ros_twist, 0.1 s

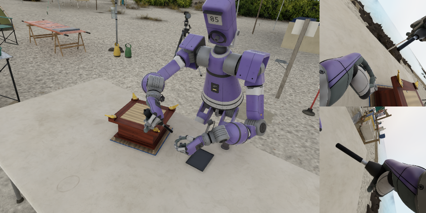R 695 -3 254, 66 -9 -74, 30 94 15, 0, tips 12 51 117, 20 32 117, 7 40 72, -10 38 69. L 517 36 114, 12 -97 -23, -91 -20 35, 0, tips 18 -38 106, 19 -51 108, 7 -44 68, -10 -41 61. Base. Camera 1230 440 763, -71 -51 -49, -62 78 7

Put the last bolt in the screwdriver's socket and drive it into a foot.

right_twist: {linear: {x: 0.000, y: 0.000, z: 0.000}, angular: {x: 0.00, y: 0.00, z: 0.00}}
right_gripper: {position: 0.000}
right_thumb: {thumb_x: 0.000, thumb_y: 0.000, thumb_z: 0.000}
right_index: {index_x: 0.000, index_y: 0.000, index_z: 0.000}
right_middle: {middle_x: 0.000, middle_y: 0.000, middle_z: 0.000}
right_ring: {ring_x: 0.000, ring_y: 0.000, ring_z: 0.000}
left_twist: {linear: {x: -0.001, y: 0.001, z: 0.004}, angular: {x: -0.08, y: 0.06, z: 0.02}}
left_gripper: {position: 0.000}
left_thumb: {thumb_x: 0.000, thumb_y: 0.000, thumb_z: 0.000}
left_index: {index_x: 0.000, index_y: 0.000, index_z: 0.000}
left_middle: {middle_x: 0.000, middle_y: 0.000, middle_z: 0.000}
left_ring: {ring_x: 0.000, ring_y: 0.000, ring_z: 0.000}
cmd_vel: {linear: {x: 0.000, y: 0.000}, angular: {z: 0.00}}
